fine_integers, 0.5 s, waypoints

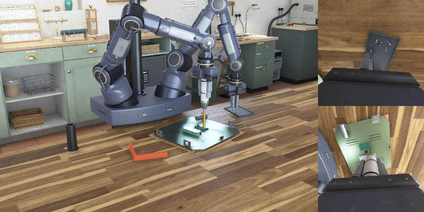R 410 92 194, 0 0 -100, 100 10 0, 35. L 247 424 34, 0 0 -100, 7 100 0, 10. Base. Camera 1547 -836 614, -81 50 -31, 53 85 -2
40974,9160,19377,-21095,-23253,55,3499,24740,42367,3401,-1167,-31356,-19,979,0,0,0

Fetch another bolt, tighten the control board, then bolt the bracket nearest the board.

40929,9108,19346,-21095,-23262,35,0,24742,42306,2919,-1152,-31361,-28,989,13,-22,1
